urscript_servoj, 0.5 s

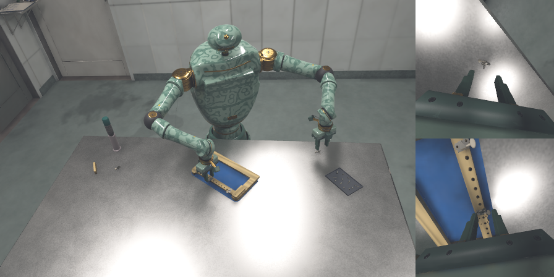R joints 95 45 -98 93 -123 94 -11, 532 -248 43, -4 0 -100, 54 -84 -2, 31. L joints 88 55 -84 87 -130 101 9, 551 354 63, 0 1 -100, -14 99 1, 46. Torso joints 238. Base. Camera 1630 -417 1282, -74 13 -66, 26 96 -11
servoj([1.6556, 0.7872, -1.7097, 1.6294, -2.1398, 1.6406, -0.2003]) # right
rq_move(183) # right
servoj([1.5298, 0.9551, -1.4612, 1.5219, -2.2648, 1.7661, 0.1533]) # left
rq_move(148) # left
set_torso([0.238])
set_base([0.000, 0.000, 0.0000])

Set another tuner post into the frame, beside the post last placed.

servoj([1.7172, 0.7982, -1.7035, 1.6523, -2.1219, 1.7030, -0.2229]) # right
servoj([1.5295, 0.9546, -1.4613, 1.5207, -2.2646, 1.7657, 0.1528]) # left
set_base([0.000, 0.000, 0.0004])
